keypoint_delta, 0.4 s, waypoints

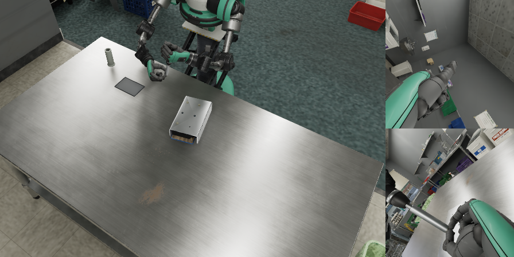R -133 1152 1291, 93 8 -35, -35 12 -93, 0, tips 18 40 106, 19 55 108, 7 45 62, -10 43 56, -22 42 51. L -137 927 1279, -66 -44 61, 63 11 77, 0, tips 67 -94 80, 22 -40 74, 5 -39 73, -11 -36 71, -27 -38 71. Base. Camera 1349, 0 77 63, 100 1 0

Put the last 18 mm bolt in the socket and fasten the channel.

R500499498500501500500501500t503515491i503485489m500500501r500500500l501499501 L498502501502499500502499500t496499500i500499497m500498495r500499495l500499498
